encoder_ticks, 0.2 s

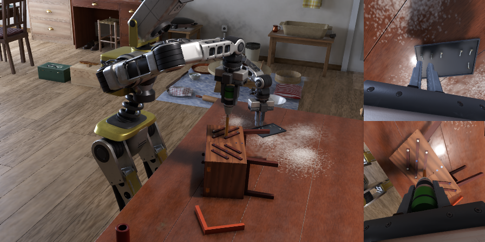R joints 116 11 -99 89 -64 88 -15, 409 13 305, 0 -1 -100, 100 0 0, 37. L joints 70 76 -91 96 -97 70 152, 394 428 47, 0 0 -100, 76 65 0, 12. Torso joints 397. Base. Camera 987 -1352 885, -45 79 -41, 86 50 2
3373,2174,919,3055,1322,3045,1876,37,2842,2912,1009,3136,940,2841,3775,12,397,0,0,2048

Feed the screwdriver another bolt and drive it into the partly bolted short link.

3371,2174,918,3056,1322,3044,1876,0,2843,2912,1010,3136,940,2842,3775,12,397,0,0,2048
